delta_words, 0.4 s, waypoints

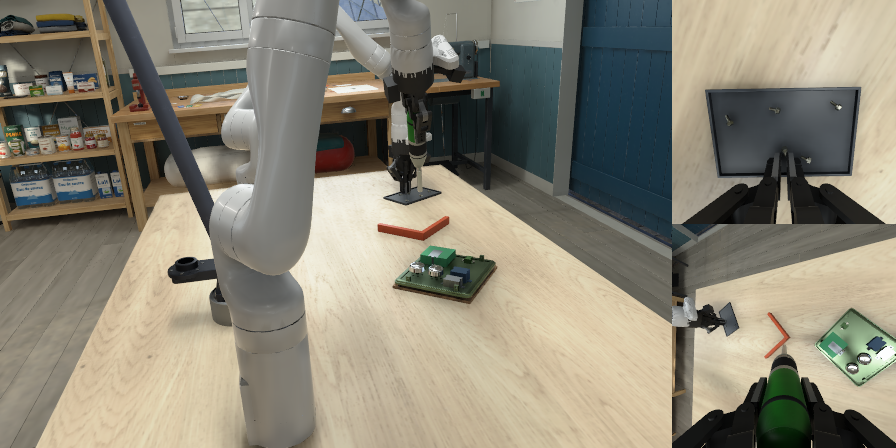R 146 206 1091, 10 88 46, 18 44 -88, 37. L 176 477 1595, 0 100 0, -81 0 -59, 6. Camera 1265, -2 34 94, 100 7 0

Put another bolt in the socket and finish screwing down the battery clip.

R up 1 tipaway 0 close 9 L near 2 open 2
